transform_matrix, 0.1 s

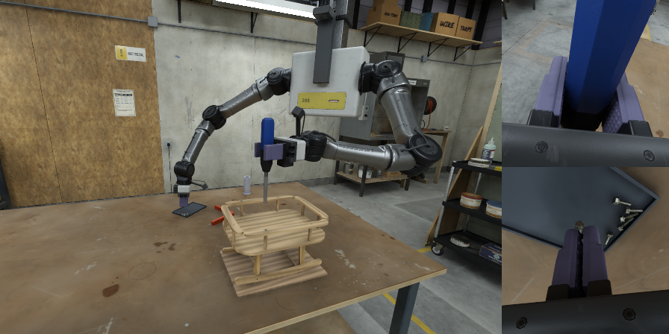R 417 -525 44, 7 -1 -100, 70 71 4, 2. L 632 29 406, 90 -43 -1, -43 -90 0, 32. Base. Camera 1154 319 519, -82 -51 -25, -54 84 3
right matrix: -0.711 0.700 0.072 0.417 0.701 0.713 -0.011 -0.525 -0.059 0.042 -0.997 0.044; gripper: 0.002
left matrix: 0.007 -0.428 0.904 0.632 -0.003 -0.904 -0.428 0.029 1.000 0.001 -0.008 0.406; gripper: 0.032
base: 0.000 0.000 0.000

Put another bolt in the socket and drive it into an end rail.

right matrix: -0.605 0.786 0.124 0.412 0.796 0.592 0.126 -0.498 0.026 0.175 -0.984 0.071; gripper: 0.006
left matrix: 0.007 -0.436 0.900 0.597 -0.003 -0.900 -0.436 -0.002 1.000 0.001 -0.008 0.421; gripper: 0.020
